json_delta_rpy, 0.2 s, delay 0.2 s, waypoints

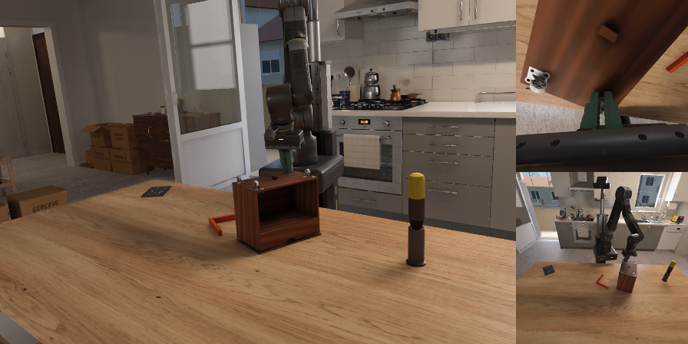R 404 104 198, -20 -1 -98, 6 -100 0, 6. Base. Camera 1608 633 503, -86 -45 -23, -45 89 -7

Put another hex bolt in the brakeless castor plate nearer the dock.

{"arm": {"position": {"x": -0.4, "y": 0.1, "z": -0.9}, "grip": 0.13}, "base": {"forward": 0.0, "left": 0.1, "turn_left": 0.0}}
